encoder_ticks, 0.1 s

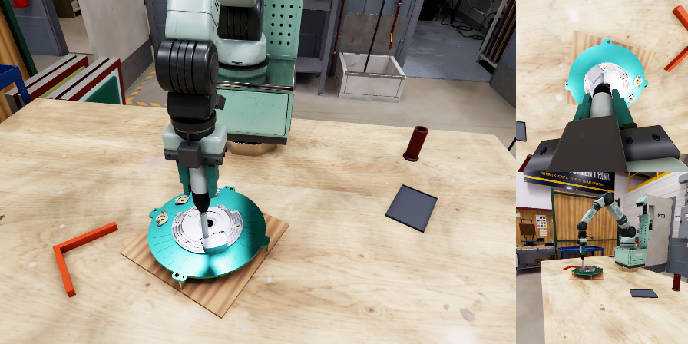R joints 0 36 -1 106 1 38 1, 477 -33 201, 0 0 -100, -2 -100 0, 35. Camera 916 107 600, -78 -6 -62, -11 99 3
2045,2455,2039,3249,2055,2480,2054,35

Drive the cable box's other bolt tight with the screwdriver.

2045,2460,2039,3246,2055,2487,2054,0
